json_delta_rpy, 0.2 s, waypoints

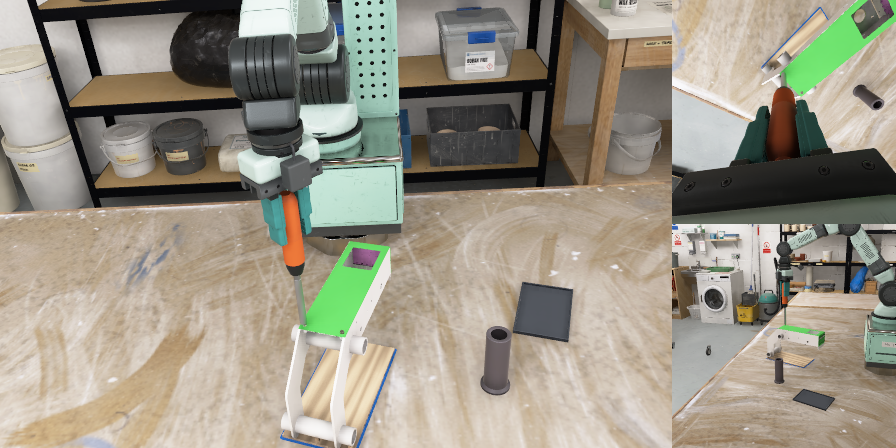R 523 -40 1114, 1 2 -100, -65 76 1, 29. Camera 1247 88 1579, -84 -8 -54, -4 100 -8

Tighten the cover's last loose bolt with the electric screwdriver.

{"arm": {"position": {"x": -0.1, "y": 0.0, "z": -6.3}, "grip": 0.00}}
